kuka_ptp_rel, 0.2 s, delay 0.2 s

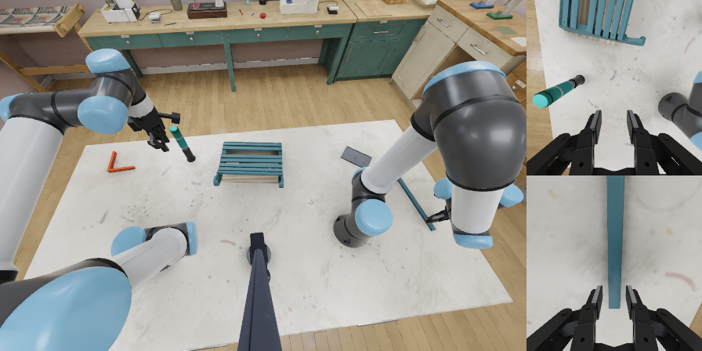R joints -112 -1 142 142 90 -118, 56 -788 43, -1 -1 -100, 12 -99 1, 34. L joints -3 -25 112 87 90 93, 379 301 330, 0 0 -100, -100 -10 0, 36. Camera -94 -7 847, 49 -6 -87, -11 -99 0

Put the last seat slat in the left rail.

R: PTP_REL {A1 0.00, A2 0.71, A3 0.20, A4 0.92, A5 0.00, A6 0.01}
